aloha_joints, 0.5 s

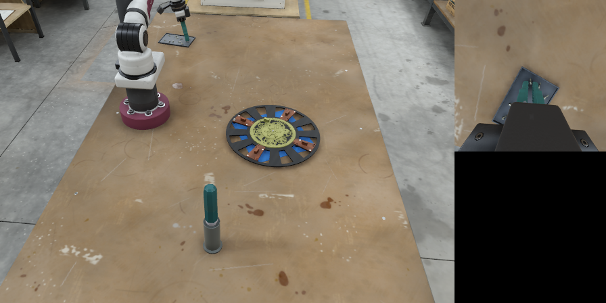R joints -90 69 50 -30 69 62, 46 559 777, 17 4 -98, 24 -97 0, 8. Camera 385 -996 1563, -7 72 -69, 100 10 0
[-1.564, 1.210, 0.874, -0.529, 1.203, 1.088, 0.10]

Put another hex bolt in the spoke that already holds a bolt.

[-1.564, 1.206, 0.875, -0.530, 1.207, 1.086, 0.00]
